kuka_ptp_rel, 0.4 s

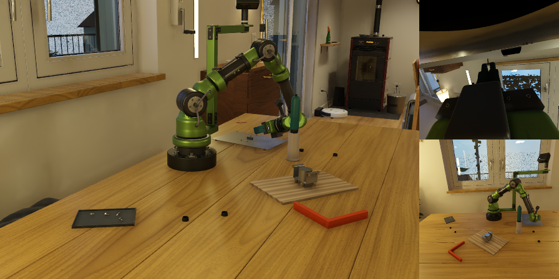R joints -46 52 4 101 37 91 0, 90 407 804, -86 38 -35, -40 -91 0, 6. Camera 716 -1305 1244, -43 87 -26, 90 45 1

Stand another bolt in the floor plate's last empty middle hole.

PTP_REL {A1 0.13, A2 0.58, A3 0.01, A4 0.05, A5 0.50, A6 -0.16, A7 -0.09}
GRIP(0.2)
